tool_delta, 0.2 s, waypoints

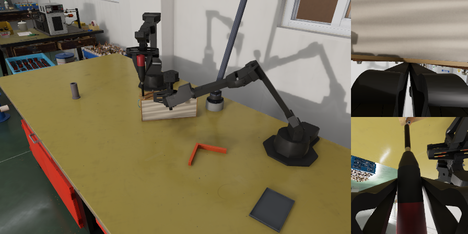R -151 392 1097, -2 65 -76, 100 0 -3, 36. L -27 529 1126, -7 31 95, -100 1 -7, 0. Camera 664, 0 50 86, 100 -1 0

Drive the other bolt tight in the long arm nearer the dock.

R500500500500500500490 L500500500500500500500
